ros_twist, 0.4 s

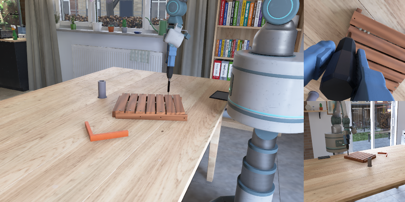R 454 -9 196, 4 3 -100, -50 87 0, 29. Base. Camera 65 1122 405, 37 -87 -32, -92 -40 3

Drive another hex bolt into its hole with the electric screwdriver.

twist: {linear: {x: 0.000, y: -0.001, z: -0.011}, angular: {x: 0.00, y: 0.00, z: 0.00}}
gripper: {position: 0.000}
cmd_vel: {linear: {x: 0.000, y: 0.000}, angular: {z: 0.000}}
